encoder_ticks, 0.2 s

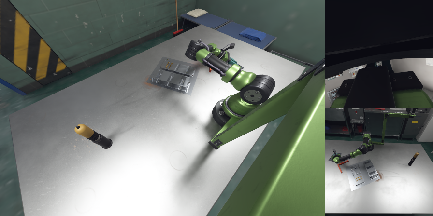R joints -5 85 -67 92 -9 62 -95, 199 -401 24, -74 -54 -40, 59 -81 0, 18. Camera 31 455 531, 39 -35 -85, -66 -75 0
1996,3016,1288,3095,1950,2757,972,18

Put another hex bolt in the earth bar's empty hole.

1990,3029,1283,3099,1967,2749,968,18
